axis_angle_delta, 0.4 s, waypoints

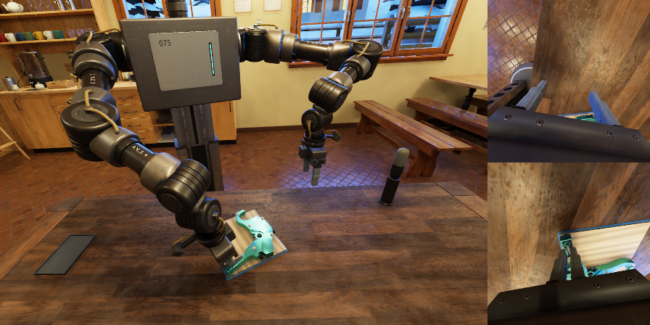R 553 -22 60, -10 25 -96, -97 -25 4, 8. L 389 335 142, 0 0 -100, 97 -26 0, 80. Base. Camera 938 -85 572, -83 26 -49, 33 94 -5

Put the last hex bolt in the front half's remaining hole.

right position: 0.1 -0.1 -0.2; rotation: 0.32 -0.87 0.38 1.4; gripper: 0.0
left rotation: -0.40 -0.24 0.88 0.8
base: 0.0 0.0 0.0
